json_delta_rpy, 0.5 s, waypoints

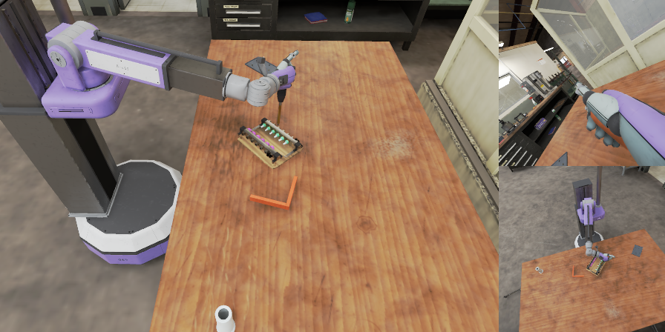R 745 32 1012, -15 97 -21, 99 15 -2, 0, tips 66 95 80, 21 35 73, 5 34 72, -11 33 72, -28 38 74. Base. Camera 653 -1021 1655, -1 66 -75, 100 2 0

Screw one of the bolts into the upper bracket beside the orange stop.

{"arm": {"position": {"x": 3.4, "y": -161.3, "z": 33.4}, "rotation": {"roll": 12.5, "pitch": -2.3, "yaw": -4.1}, "thumb": {"thumb_x": -1.4, "thumb_y": 1.5, "thumb_z": 0.5}, "index": {"index_x": 0.1, "index_y": -0.3, "index_z": -5.2}, "middle": {"middle_x": 0.1, "middle_y": 0.7, "middle_z": -5.9}, "ring": {"ring_x": 0.0, "ring_y": 0.3, "ring_z": -4.8}, "little": {"little_x": 0.0, "little_y": -0.6, "little_z": -2.2}}, "base": {"forward": 0.0, "left": 0.2, "turn_left": 0.0}}
